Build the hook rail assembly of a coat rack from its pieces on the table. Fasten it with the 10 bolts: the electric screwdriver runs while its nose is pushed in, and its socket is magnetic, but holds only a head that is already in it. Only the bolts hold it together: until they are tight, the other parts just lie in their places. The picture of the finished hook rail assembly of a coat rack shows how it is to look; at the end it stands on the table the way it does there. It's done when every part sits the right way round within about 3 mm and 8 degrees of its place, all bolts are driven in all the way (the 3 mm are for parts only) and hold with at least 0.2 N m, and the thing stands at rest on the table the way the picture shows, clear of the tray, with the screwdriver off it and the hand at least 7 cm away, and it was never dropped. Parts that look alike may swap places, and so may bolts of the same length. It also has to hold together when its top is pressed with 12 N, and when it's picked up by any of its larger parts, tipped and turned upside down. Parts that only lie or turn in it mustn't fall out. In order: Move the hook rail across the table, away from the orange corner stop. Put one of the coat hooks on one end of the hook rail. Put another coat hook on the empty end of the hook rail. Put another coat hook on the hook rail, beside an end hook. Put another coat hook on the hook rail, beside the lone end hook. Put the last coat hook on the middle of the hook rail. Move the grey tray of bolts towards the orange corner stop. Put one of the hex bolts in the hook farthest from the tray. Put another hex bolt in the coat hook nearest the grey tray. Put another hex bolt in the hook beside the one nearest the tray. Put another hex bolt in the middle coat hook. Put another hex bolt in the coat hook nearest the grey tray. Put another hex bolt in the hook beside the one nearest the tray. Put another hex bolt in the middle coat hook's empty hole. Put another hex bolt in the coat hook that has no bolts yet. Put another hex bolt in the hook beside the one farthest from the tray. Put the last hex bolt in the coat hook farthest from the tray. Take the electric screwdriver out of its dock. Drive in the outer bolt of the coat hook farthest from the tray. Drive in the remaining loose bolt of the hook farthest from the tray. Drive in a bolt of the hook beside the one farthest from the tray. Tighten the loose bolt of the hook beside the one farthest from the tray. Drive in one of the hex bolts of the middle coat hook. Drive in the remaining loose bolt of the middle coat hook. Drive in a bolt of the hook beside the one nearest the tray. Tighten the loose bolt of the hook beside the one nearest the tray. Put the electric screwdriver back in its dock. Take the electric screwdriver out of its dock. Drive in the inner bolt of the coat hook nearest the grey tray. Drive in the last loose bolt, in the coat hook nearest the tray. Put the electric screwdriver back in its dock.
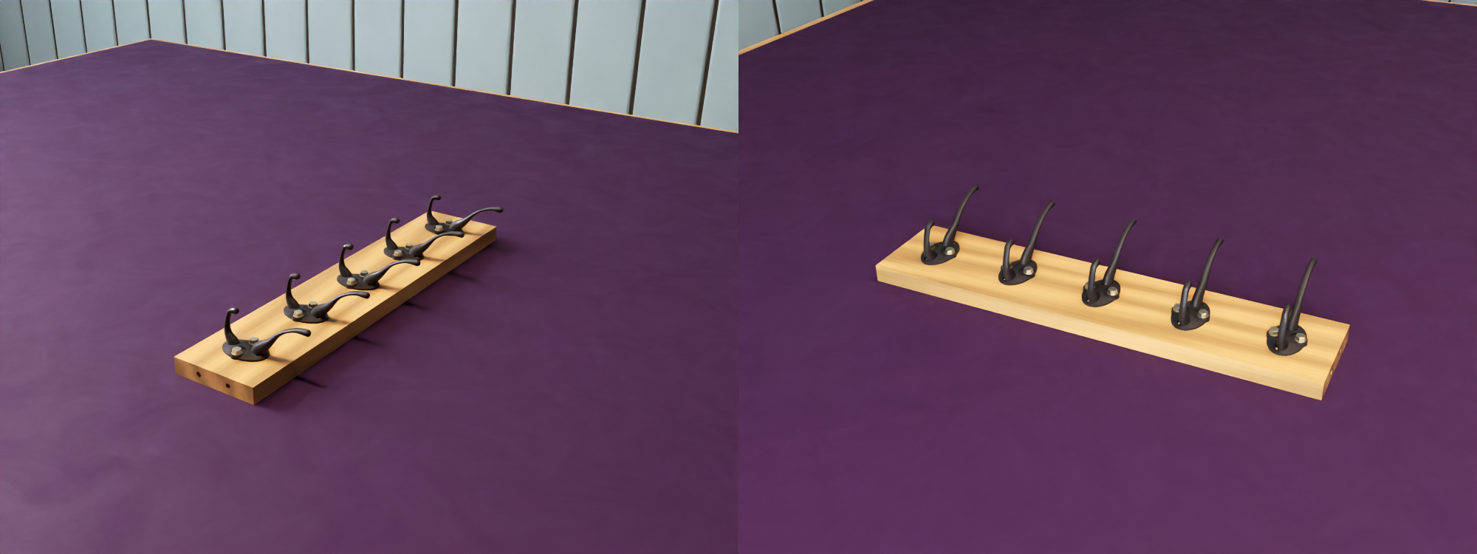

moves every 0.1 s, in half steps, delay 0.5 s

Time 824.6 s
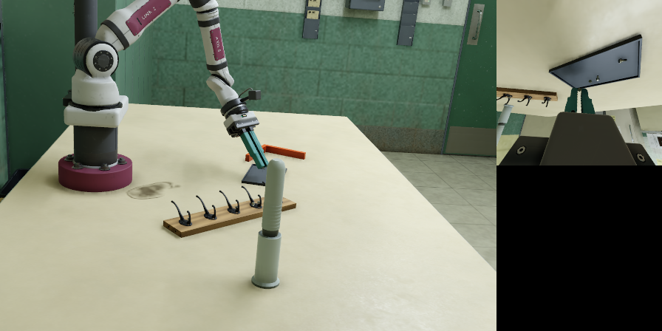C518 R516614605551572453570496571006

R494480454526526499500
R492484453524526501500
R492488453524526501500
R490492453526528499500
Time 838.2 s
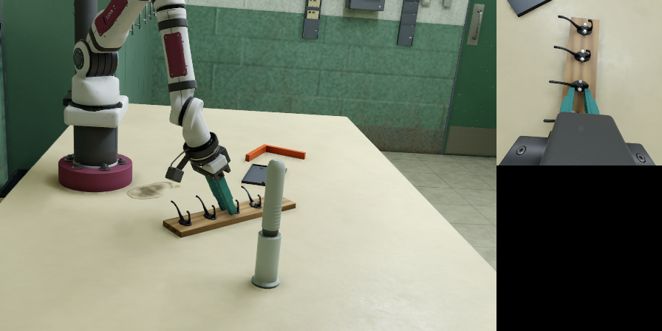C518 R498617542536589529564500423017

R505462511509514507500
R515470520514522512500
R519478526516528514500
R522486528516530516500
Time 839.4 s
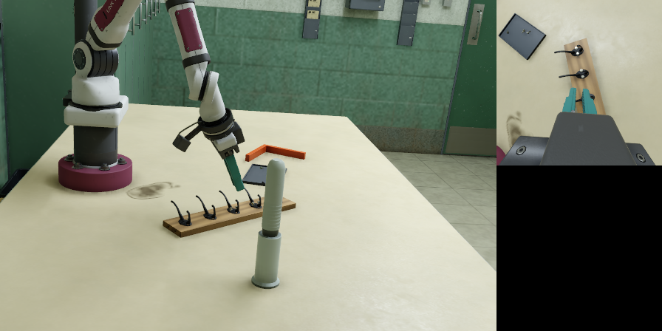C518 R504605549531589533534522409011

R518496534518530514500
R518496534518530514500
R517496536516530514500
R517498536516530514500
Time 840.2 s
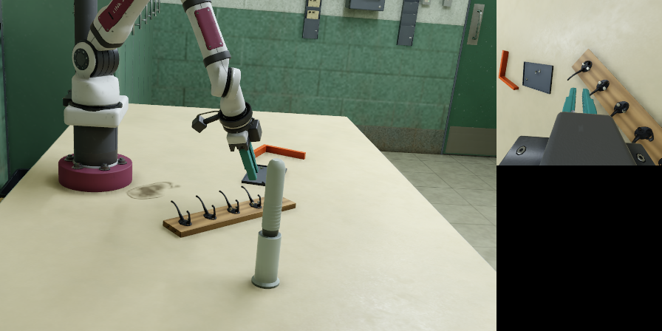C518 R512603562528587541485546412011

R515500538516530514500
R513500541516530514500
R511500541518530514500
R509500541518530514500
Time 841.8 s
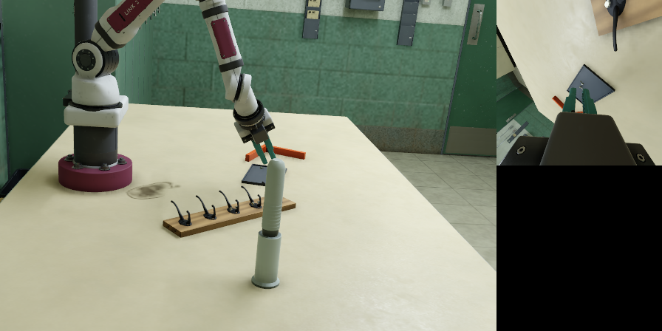C518 R521605594533577554413547487011

R499508538516530516500
R499508538516528516500
R499508536516528514500
R496510535518530514500
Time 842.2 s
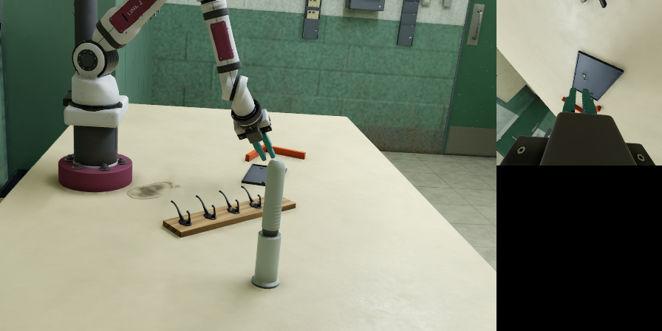C518 R521606601537575555408538509011

R494512535518530514500
R493514539516530516500
R493520539514526514500
R492526535511522511500
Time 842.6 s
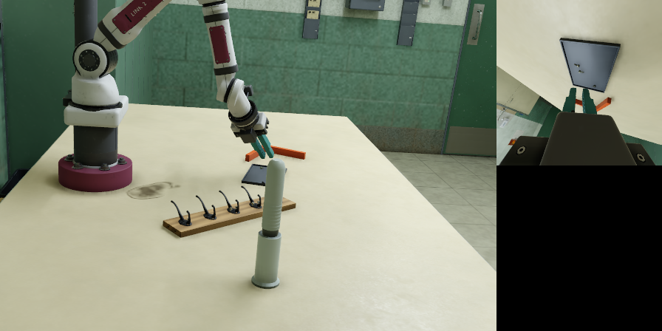C518 R521608609540573555409525534011

R493528525509514507500
R496524515
R499518504
R500508502500500500500
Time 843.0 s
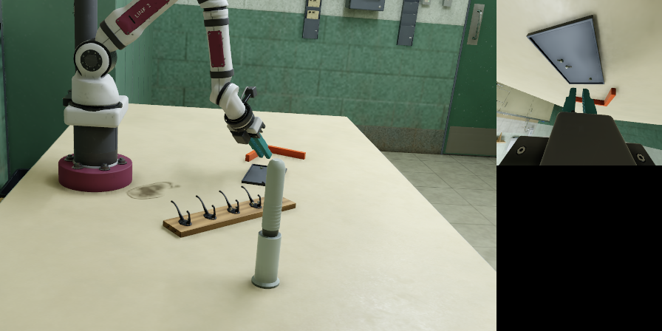C518 R519611618545571554418508557011

R500502500
hold
hold
hold
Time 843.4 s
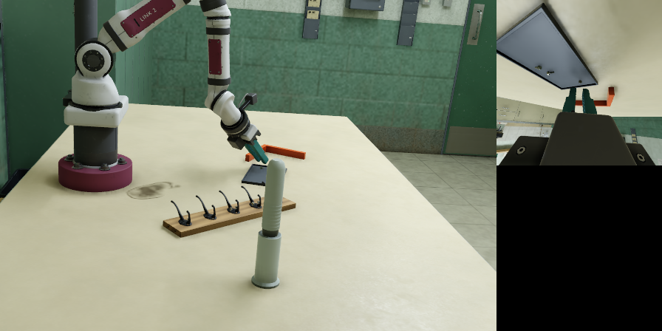C518 R518617623547570554425499566011

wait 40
R500502500
R502508502
R502512502
R502512502
R500508500
R500506500
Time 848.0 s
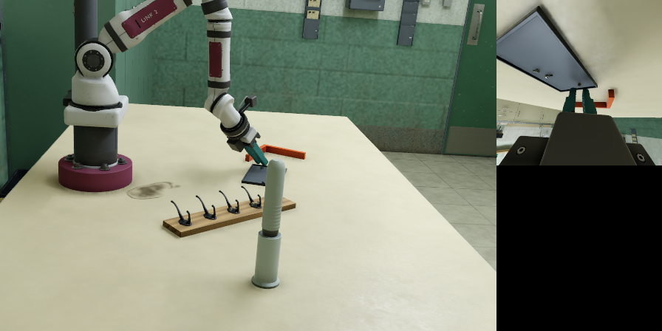C518 R518618624547570554425499566011

R500504500
hold
R500502500500500500489
hold
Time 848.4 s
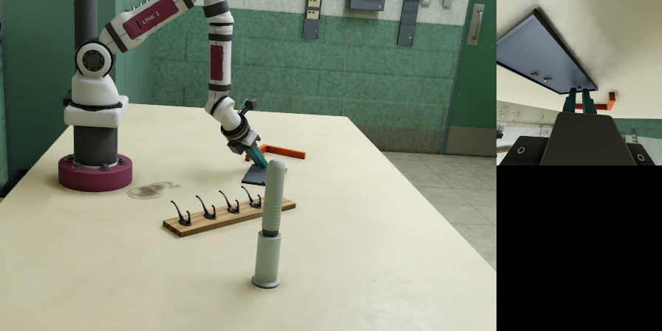C518 R518620624547570554425499566011

hold
hold
hold
hold
hold
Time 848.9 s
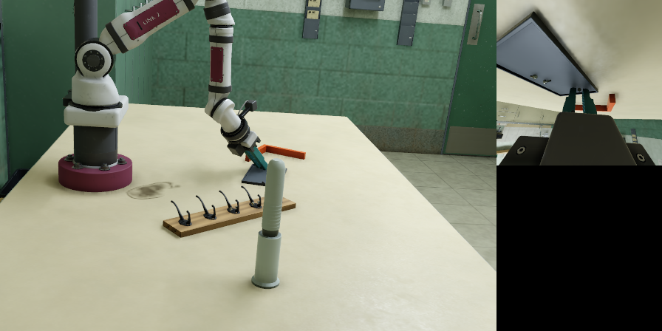C518 R518620624547570554425499566011

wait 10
R500500500
R502490498
R501476496
R505464479497500504500
R509460459491500511500
R511464442486502516500
R508472436482502520500
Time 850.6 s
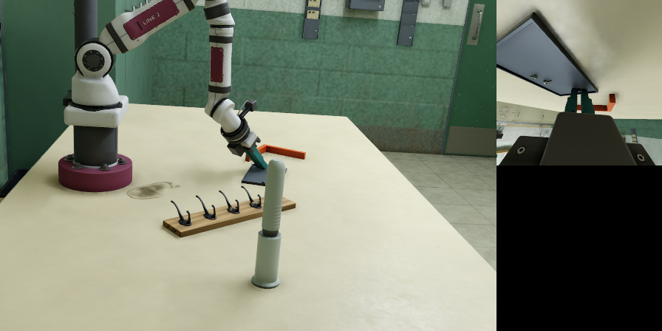C518 R518620624547570554425499566006

R508478436482502520500
R506482437482502518500
R504488439482502516500
R504492439484502516500
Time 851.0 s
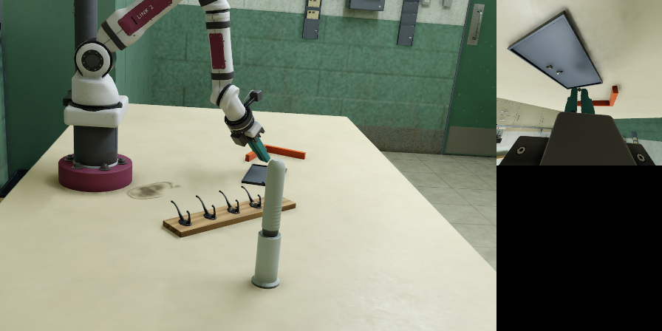C518 R519614619544573552425498566006

R500492437484504516500
R496492436482504518500
R495492426478502521500
R491492414477502523500
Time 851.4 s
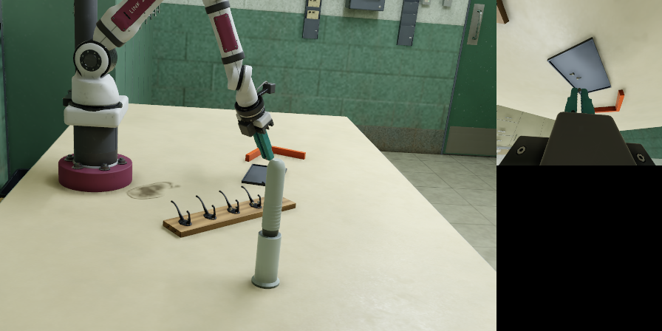C518 R520608605533585541426496568006

R484492405475504525500
R477494400473504528500
R471498399471504528500
R467500401471504528500
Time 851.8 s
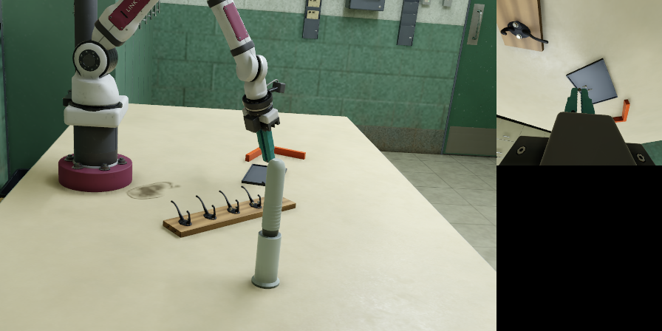C518 R520606592523592530428495569006

R464502406471504528500
R458504408469504528500
R451508415469502528500
R446510420471502528500
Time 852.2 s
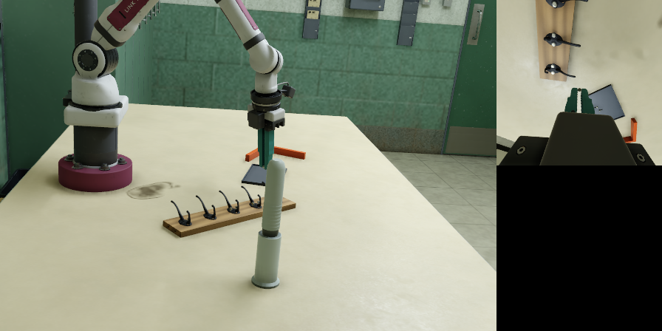C518 R517604572506599514431494572006

R445514428471502526500
R445518434473502524500
R451524446476502521500
R458528457484502516500
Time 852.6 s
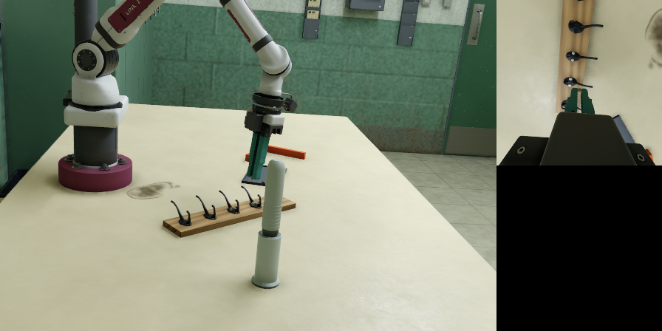C518 R509604553487599495434496575006

R470532470489500509500
R480532482495500505500
R489526491
R496518497
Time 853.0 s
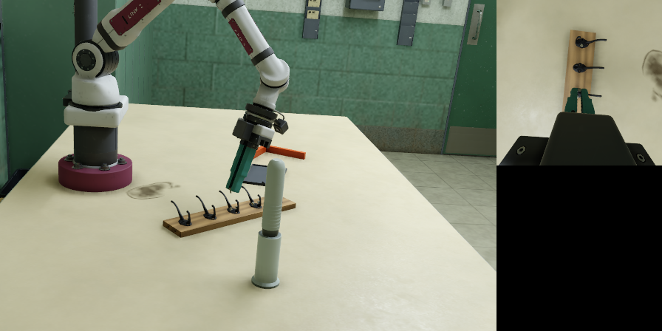C518 R498606539471593477436498576006

R498510498
hold
hold
hold
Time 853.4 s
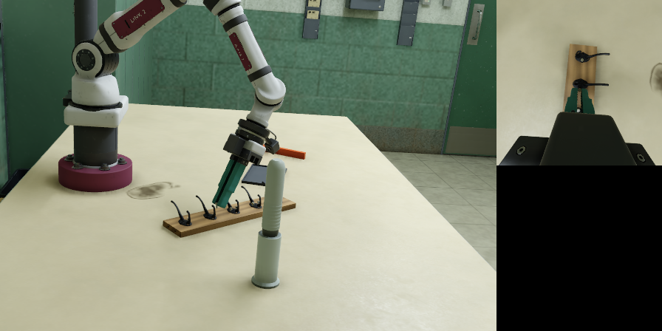C518 R493612534465589472436499577006

hold
hold
hold
hold
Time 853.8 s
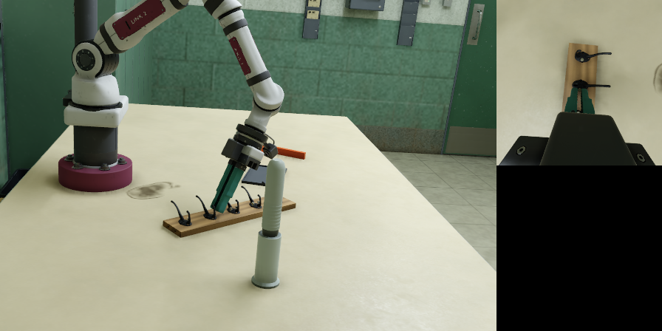C518 R492615533465589472436499577006

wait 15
R498502502
R498504500
R498504500
R498504498
R500504498
R500504498
hold
R498502500
hold
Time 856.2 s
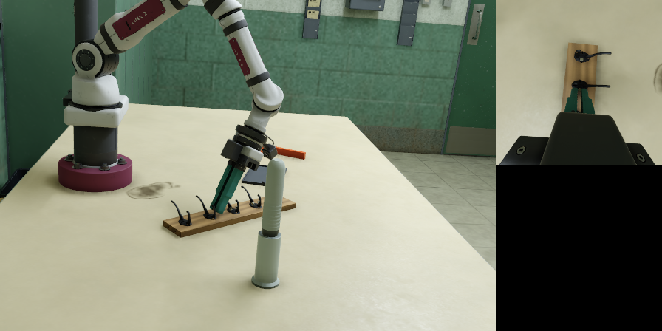C518 R492615533465589472436499577006

R498502498
hold
hold
R500504500
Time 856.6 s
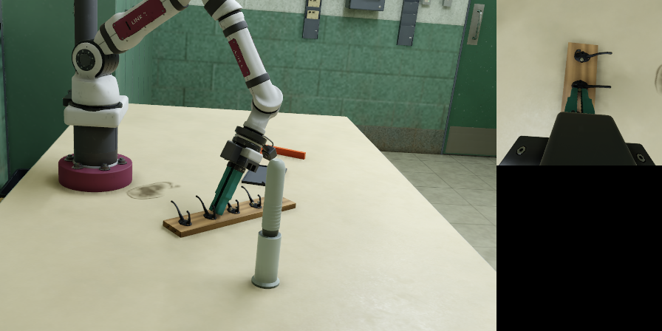C518 R491616533465589471436500577006

hold
hold
hold
hold
hold
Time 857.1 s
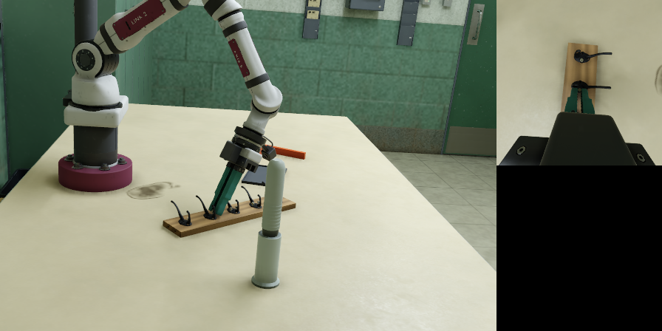C518 R491616533465589472436499577006

hold
hold
hold
hold
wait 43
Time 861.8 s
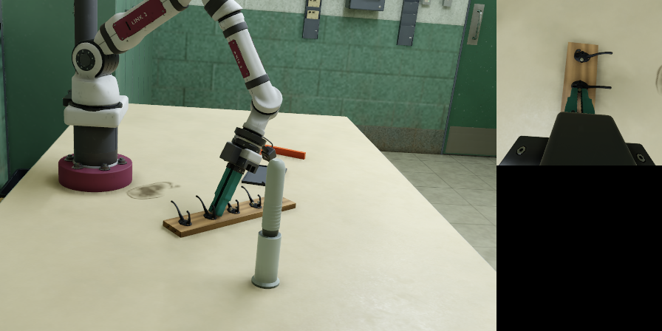C518 R491616533465589472436499577006

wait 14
R500500500500500500515
R500500500500500500505
hold
hold
hold
hold
R502494502
R507480505
R514466512502498500500
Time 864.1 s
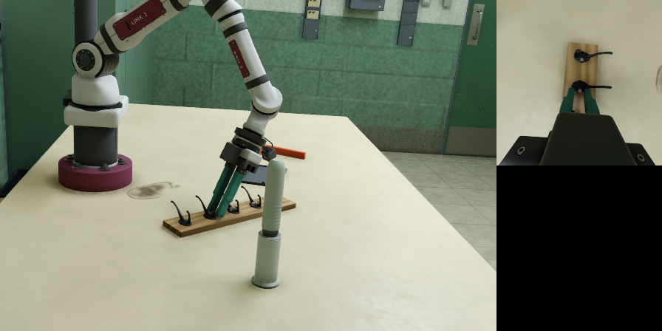C518 R491616533465589472436499577012

R525458521506492499500
R532460528512486500500
R533468534520478501500
R533478536524474501500
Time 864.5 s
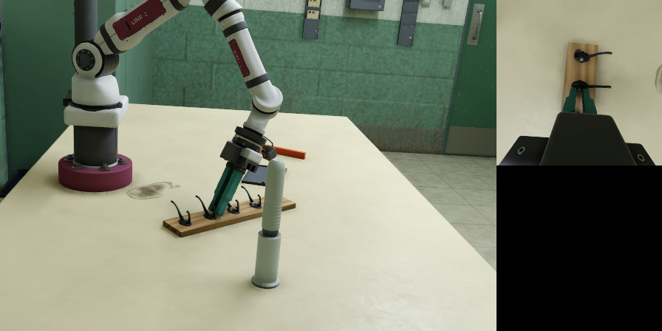C518 R492616533465589472436499577011

R531484536524472501500
R531486536524472499500
R531490538526472499500
R531494540526474501500
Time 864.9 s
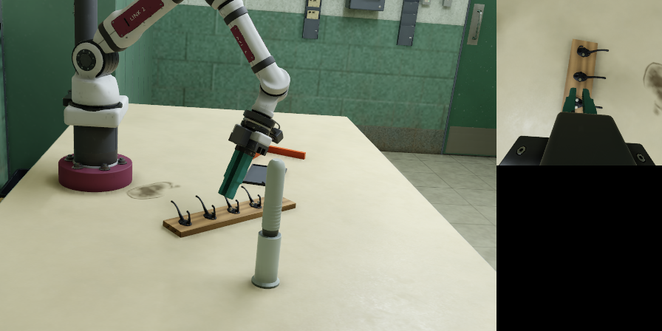C518 R496608537467590473432496573011

R530496543524474501500
R528496543524472499500
R526496545526472499500
R526496547526472499500
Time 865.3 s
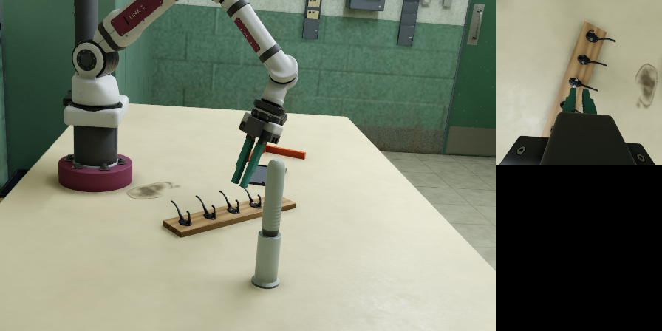C518 R504604545471594484417484554011

R524498549524472499500
R522500550524472501500
R521500552526474501500
R521500552526474499500
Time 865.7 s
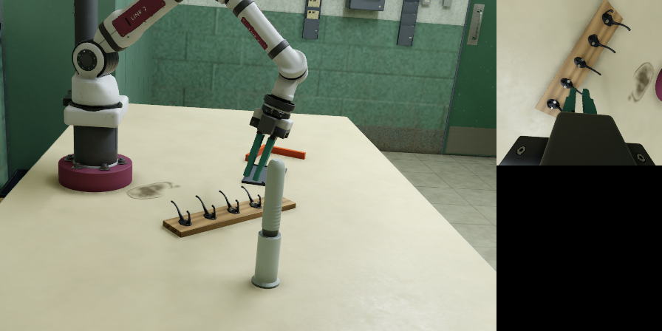C518 R511603554473596496409476532011

R521502552524472499500
R519504552524472499500
R517504554526472501500
R515504553526474501500
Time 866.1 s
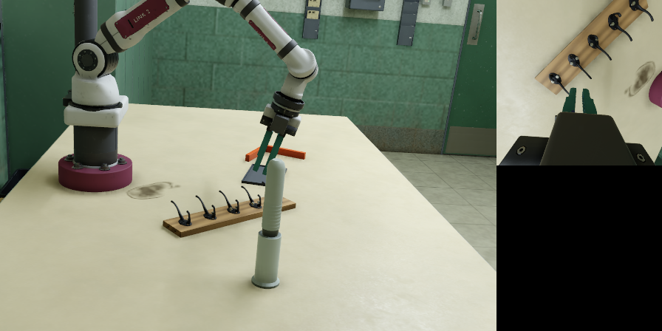C518 R516603565472596507405471508011

R513504553526474499500
R511506553524472499500
R511506553524472499500
R509508553526474499500
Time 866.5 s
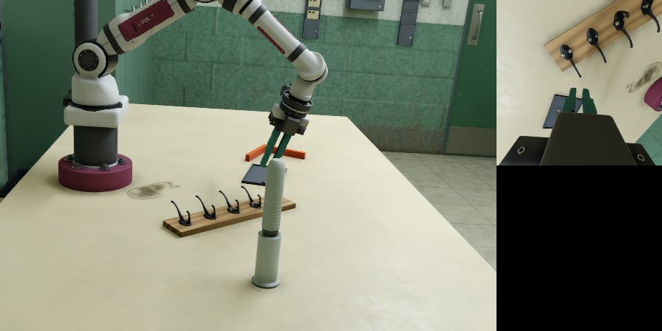C518 R520604576469594518405472484011

R508512551526474499500
R506514550524472501500
R504512550524472501500
R502514548524474499500
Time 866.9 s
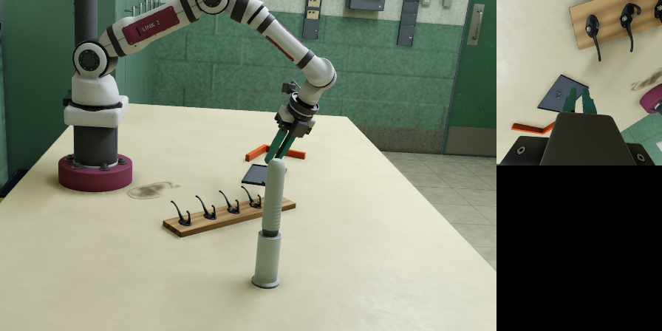C518 R523605588464589527411477460011

R502520546524474499500
R502526544522476499500
R501532536516484500500
R499532524510490499500
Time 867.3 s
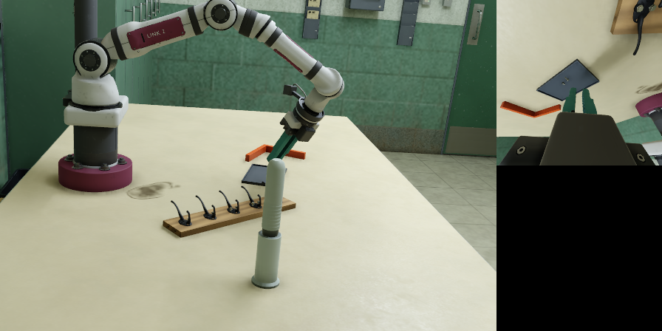C518 R525608599457583535422485439011

R500526512
R500518504502500500500
hold
hold
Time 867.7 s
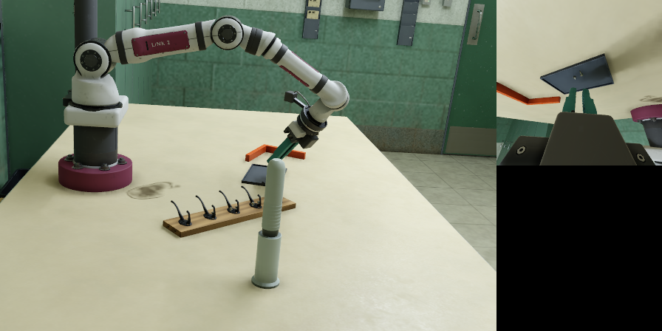C518 R526612609450577539434496425011

hold
hold
hold
hold
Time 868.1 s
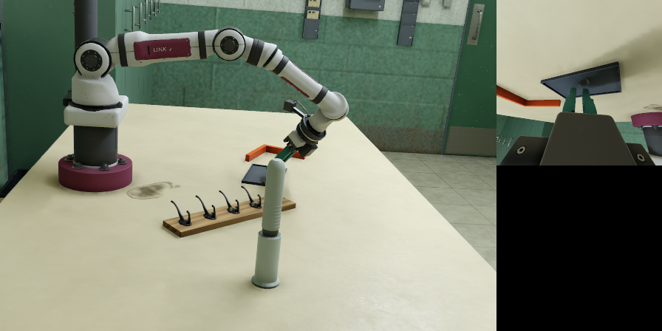C518 R525617612449576540437499423011

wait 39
R500506502
R498512502
R498514502
R500512500
R502508500
R502506500
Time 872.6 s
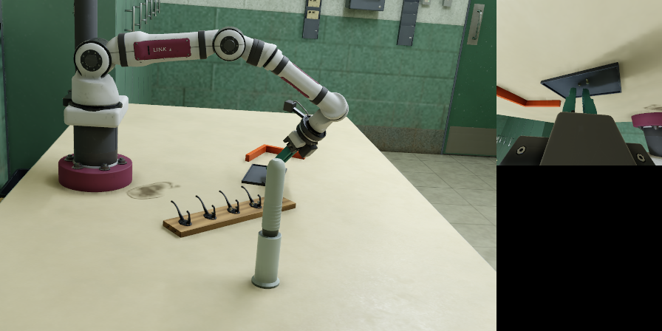C518 R525617612449576540437499423011

hold
hold
R500502500500500500489
hold
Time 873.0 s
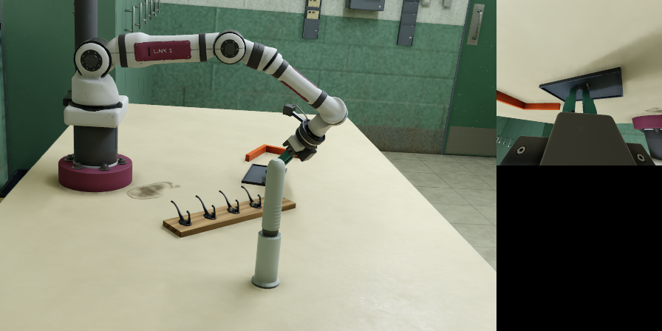C518 R525620612449576540437499423011

hold
hold
hold
hold
hold
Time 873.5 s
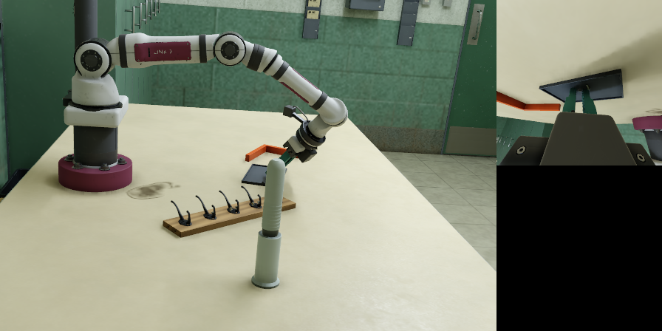C518 R525620612449576541437499423011

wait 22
R500490498
R499474494500498498500
R500458482499494494500
R497446464501490490500
R497444448502484484500
R500450439501476478500
R498458434501472474500
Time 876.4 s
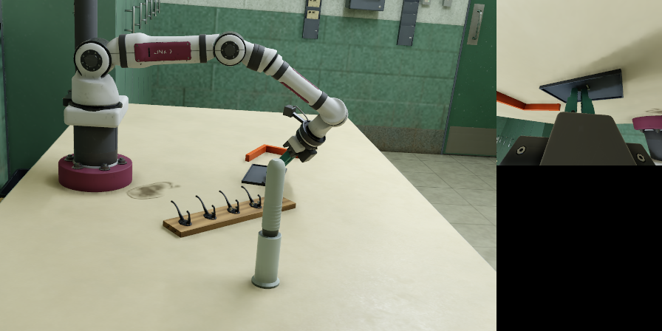C518 R525620612449576541437499423006

R494464432498472472500
R489470431498474472500
R489474429501474474500
R487478425501472474500
